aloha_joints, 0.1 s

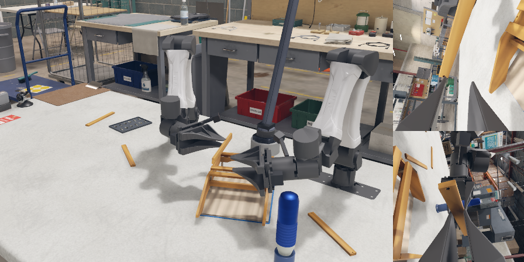R joints 32 15 143 -68 42 90, 309 40 154, 18 98 0, 0 0 100, 15. L joints 1 0 152 -47 33 82, 370 130 141, 52 -84 -14, -14 8 -99, 34. Camera 1151 657 618, -71 -59 -38, -64 77 -2
[0.012, -0.006, 2.655, -0.816, 0.584, 1.426, 0.45, 0.560, 0.264, 2.495, -1.184, 0.736, 1.565, 0.20]

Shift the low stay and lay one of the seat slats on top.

[-0.012, -0.029, 2.579, -0.594, 0.688, 1.356, 0.43, 0.560, 0.237, 2.495, -1.086, 0.737, 1.467, 0.14]
